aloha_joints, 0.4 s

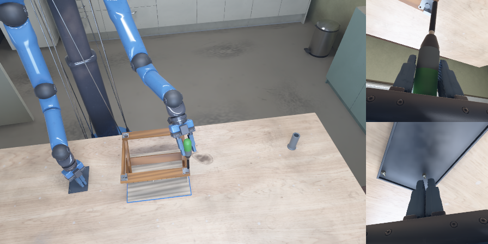R joints 6 11 59 9 -57 -34, 521 -235 787, 24 11 -96, -41 91 0, 6. L joints 2 40 62 5 -61 -8, 802 228 1097, 65 -5 -76, 9 100 1, 38. Torso joints 832. Base. Camera 1428 -93 2051, -60 29 -74, 46 89 -3
[0.040, 0.692, 1.074, 0.086, -1.064, -0.144, 0.40, 0.113, 0.187, 1.033, 0.161, -0.987, -0.601, 0.06, 0.832, 0.000, 0.000, 0.000]

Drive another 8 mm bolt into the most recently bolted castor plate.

[0.041, 0.694, 1.058, 0.088, -1.054, -0.146, 0.30, 0.113, 0.189, 1.029, 0.160, -0.986, -0.601, 0.09, 0.832, 0.000, 0.000, 0.000]
